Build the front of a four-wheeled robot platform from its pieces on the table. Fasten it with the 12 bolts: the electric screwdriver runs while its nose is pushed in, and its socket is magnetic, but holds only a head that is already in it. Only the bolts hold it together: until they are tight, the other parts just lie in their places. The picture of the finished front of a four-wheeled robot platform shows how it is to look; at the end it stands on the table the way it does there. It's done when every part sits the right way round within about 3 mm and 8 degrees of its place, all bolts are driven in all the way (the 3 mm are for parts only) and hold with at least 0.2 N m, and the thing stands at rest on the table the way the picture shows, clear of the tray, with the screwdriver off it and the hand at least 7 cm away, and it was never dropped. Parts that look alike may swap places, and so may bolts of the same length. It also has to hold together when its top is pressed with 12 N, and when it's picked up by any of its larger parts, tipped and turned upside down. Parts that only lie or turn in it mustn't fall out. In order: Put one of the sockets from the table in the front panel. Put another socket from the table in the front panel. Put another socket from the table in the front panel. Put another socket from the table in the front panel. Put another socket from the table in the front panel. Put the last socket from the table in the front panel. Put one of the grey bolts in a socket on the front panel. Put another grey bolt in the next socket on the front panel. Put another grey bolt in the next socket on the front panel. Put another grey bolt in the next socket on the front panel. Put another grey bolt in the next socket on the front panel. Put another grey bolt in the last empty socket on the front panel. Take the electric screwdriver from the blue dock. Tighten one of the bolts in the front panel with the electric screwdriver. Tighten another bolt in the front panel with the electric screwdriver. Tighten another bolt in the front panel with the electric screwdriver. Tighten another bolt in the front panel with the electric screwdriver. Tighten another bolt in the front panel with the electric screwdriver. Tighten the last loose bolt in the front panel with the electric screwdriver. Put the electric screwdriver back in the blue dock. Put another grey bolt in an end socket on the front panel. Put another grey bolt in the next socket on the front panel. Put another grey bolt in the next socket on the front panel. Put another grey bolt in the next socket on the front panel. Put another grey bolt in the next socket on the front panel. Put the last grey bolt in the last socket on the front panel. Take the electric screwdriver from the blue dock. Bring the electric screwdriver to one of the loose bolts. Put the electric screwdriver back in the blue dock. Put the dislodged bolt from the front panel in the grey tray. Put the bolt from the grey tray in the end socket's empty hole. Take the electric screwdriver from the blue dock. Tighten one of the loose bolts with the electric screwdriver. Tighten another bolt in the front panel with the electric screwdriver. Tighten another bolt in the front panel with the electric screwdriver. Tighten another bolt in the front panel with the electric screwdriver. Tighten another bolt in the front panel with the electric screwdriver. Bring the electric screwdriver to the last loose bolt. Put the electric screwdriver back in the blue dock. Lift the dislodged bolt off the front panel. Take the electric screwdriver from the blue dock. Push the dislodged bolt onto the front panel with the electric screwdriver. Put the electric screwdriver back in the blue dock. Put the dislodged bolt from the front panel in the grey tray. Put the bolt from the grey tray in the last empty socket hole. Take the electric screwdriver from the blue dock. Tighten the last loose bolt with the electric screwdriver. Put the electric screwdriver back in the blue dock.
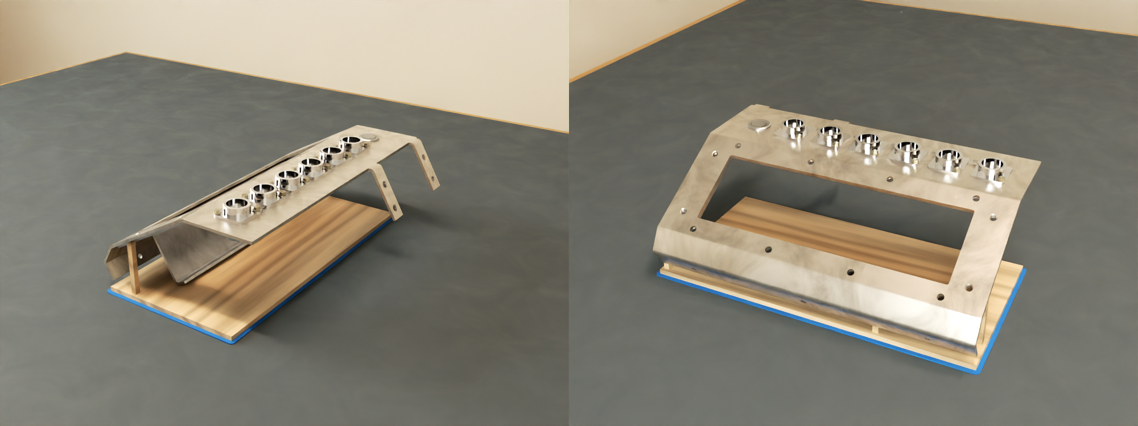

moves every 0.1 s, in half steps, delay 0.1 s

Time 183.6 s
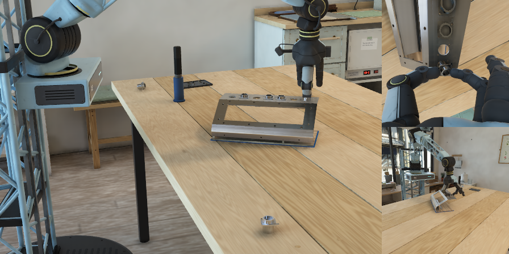C517 R589609679503599512527488596020t500476657i530600674m500520660r470600674e491482640

hold
hold
hold
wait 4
R500500497498502499500
R500496497494502501500m500493497
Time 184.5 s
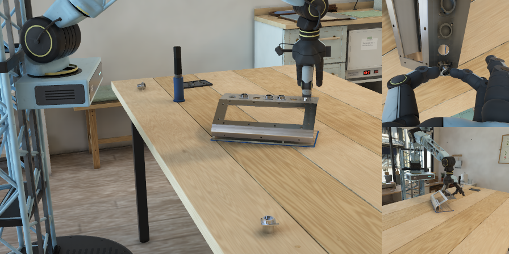C517 R589609679503599512527488596020t500476658i530600674m500520660r470600674e491482640

R498492499490502502500
R498486499485504503500
R497482497482506503500t500503498m500494498
R497486497486504504500
R497496500
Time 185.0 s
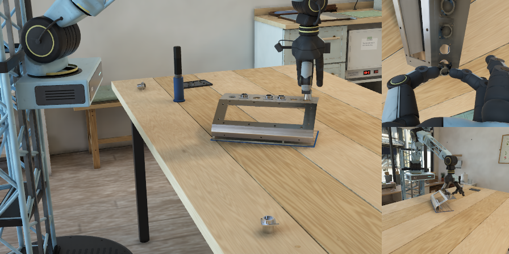C517 R588606678501600502530497595020t500475659i530600674m500518659r470600674e491480647

Rt500504498
hold
R499498502
hold
hold
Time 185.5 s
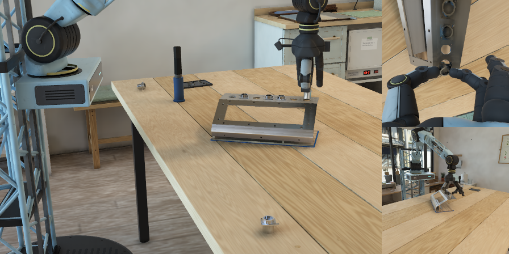C517 R588606678500600500531500595019t500475659i530600674m500518660r470600674e491479649

hold
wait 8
Rt500504497
hold
hold
Rt500504498
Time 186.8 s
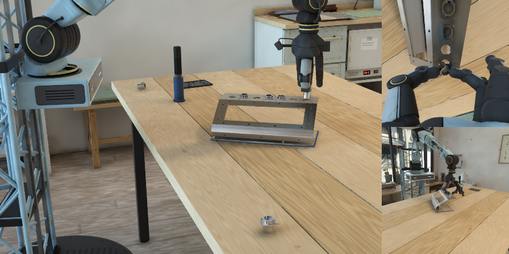C517 R588606678500600500530500595019t500476658i530600674m500518660r470600674e491479649

hold
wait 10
R502502501502500507500
R503504503504500517500
R506508499505500519500
R506506499506500521500
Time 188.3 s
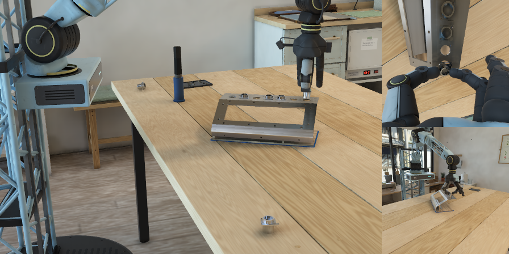C517 R588606678494600501530501595019t500476658i530600674m500518660r470600674e494483648

R508506499509500526500
R510508498511500530500
R507510498506500524500
R504508498503500513500
R503510497t500503499
